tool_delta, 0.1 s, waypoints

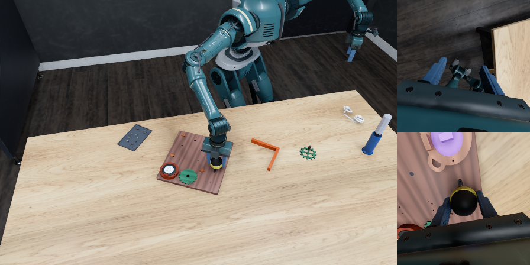R 68 1007 808, 0 100 -1, 95 -1 -30, 52. L 810 892 1450, 0 100 0, -28 0 -96, 70. Base. Camera 1044, 0 72 70, 100 1 0

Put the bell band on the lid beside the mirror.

R500500501500501499514 L500500500500501500500 B500500500
